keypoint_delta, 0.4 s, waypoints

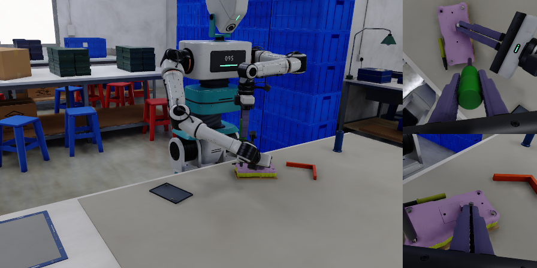R 277 582 1392, 38 52 77, 90 0 -45, 3. L 186 435 1383, 0 100 0, 6 0 -100, 32. Base. Camera 1401, 1 31 95, 100 -3 0

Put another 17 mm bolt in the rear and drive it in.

R500503500495502501503502497 L500513500497500532501500468 B500500500
